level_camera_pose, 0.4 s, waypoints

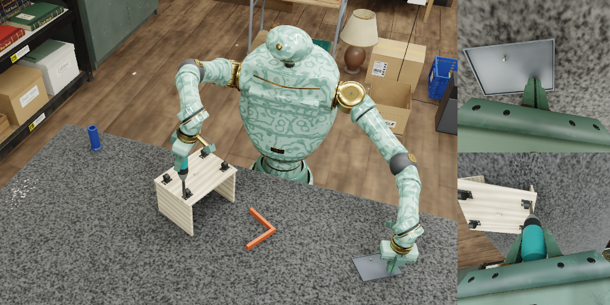R -137 997 1073, -23 97 8, -33 -1 -94, 37. L 568 1312 901, 0 100 0, 99 0 -10, 2. Base. Camera 2087, 1 66 75, 100 -2 0
R466749518477597508467499406037 L642828475500600500599500490002 B500500500

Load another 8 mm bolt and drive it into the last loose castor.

R466751518477597508467500406000 L642828475500600500599500490000
